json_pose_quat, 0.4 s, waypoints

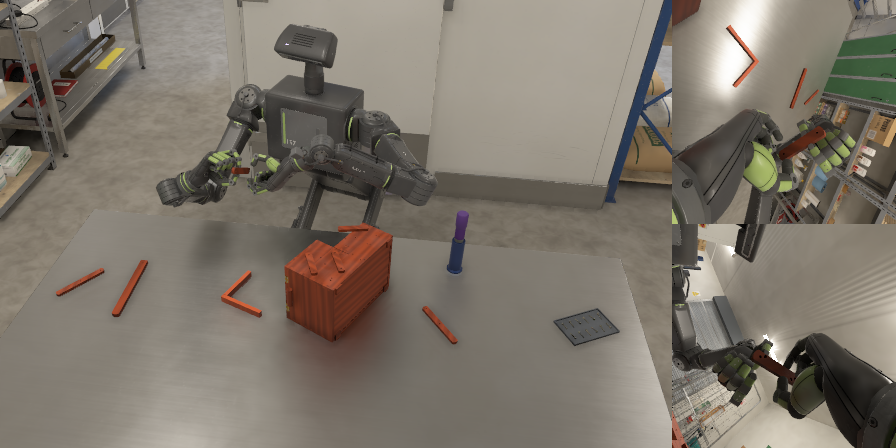R 491 0 1107, 0 100 -1, -50 1 87, 5, tips 18 34 106, 18 61 107, 6 45 63, -11 43 56, -22 42 51. L 453 2 1087, -1 -100 0, -50 0 87, 18, tips 17 -24 106, 17 -70 108, 7 -43 74, -10 -40 66, -21 -39 59. Base. Camera 1808 843 2090, -74 -31 -60, -40 92 1
{"right": {"position": [0.491, 0.000, 1.107], "rotation": [0.182, -0.180, 0.686, 0.681], "gripper": 0.005, "thumb": [0.018, 0.034, 0.106], "index": [0.018, 0.061, 0.107], "middle": [0.006, 0.045, 0.063], "ring": [-0.011, 0.043, 0.056], "little": [-0.022, 0.042, 0.051]}, "left": {"position": [0.453, 0.002, 1.087], "rotation": [0.684, 0.682, -0.186, 0.180], "gripper": 0.018, "thumb": [0.017, -0.024, 0.106], "index": [0.017, -0.070, 0.108], "middle": [0.007, -0.043, 0.074], "ring": [-0.010, -0.040, 0.066], "little": [-0.021, -0.039, 0.059]}, "base": [0.000, 0.000, 0.000]}

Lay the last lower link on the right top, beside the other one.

{"right": {"rotation": [0.181, -0.180, 0.686, 0.681], "gripper": 0.000, "thumb": [0.018, 0.039, 0.104], "index": [0.019, 0.056, 0.105], "middle": [0.006, 0.044, 0.063], "little": [-0.021, 0.042, 0.051]}, "left": {"position": [0.453, -0.018, 1.086], "rotation": [0.684, 0.684, -0.192, 0.165], "ring": [-0.010, -0.040, 0.065]}}
